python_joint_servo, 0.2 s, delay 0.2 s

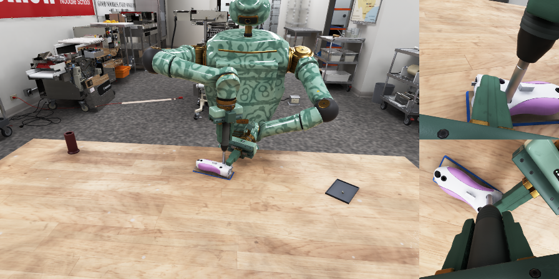R joints 110 25 -101 101 125 -97 74, 489 -82 909, 0 0 -100, -50 87 0, 32. L joints 77 16 -117 107 -3 -84 -47, 500 -60 812, 84 -49 -24, -50 -86 0, 0. Torso joints 248. Base. Camera 1326 -76 1326, -89 -6 -45, -8 100 1
right.servo_j([1.913, 0.437, -1.770, 1.758, 2.188, -1.696, 1.293])
right.gripper.move(0.032)
left.servo_j([1.348, 0.273, -2.046, 1.869, -0.061, -1.458, -0.819])
left.gripper.move(0.000)
torso.move(0.248)
base.move(0.000, 0.000, 0.000)

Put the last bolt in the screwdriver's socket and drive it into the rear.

right.servo_j([1.974, 0.444, -1.757, 1.762, 2.266, -1.733, 1.298])
right.gripper.move(0.022)
left.servo_j([1.299, 0.346, -1.912, 2.057, 0.249, -1.786, -0.969])
left.gripper.move(0.018)
